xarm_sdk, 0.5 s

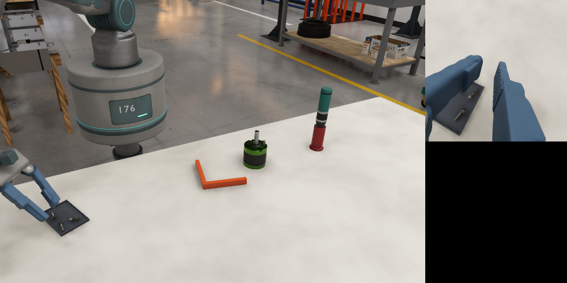R 575 -322 102, 48 53 -70, 55 -80 -23, 22. Base. Camera 1274 -270 635, -77 40 -50, 46 89 1
arm.set_servo_cartesian([574.6, -321.9, 102.3, -161.8, -42.8, 21.8])
arm.set_gripper_position(211)
base.move(0.0, 0.0, 0.0)

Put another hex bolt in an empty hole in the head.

arm.set_servo_cartesian([555.1, -298.3, 88.9, -165.1, -53.4, 43.5])
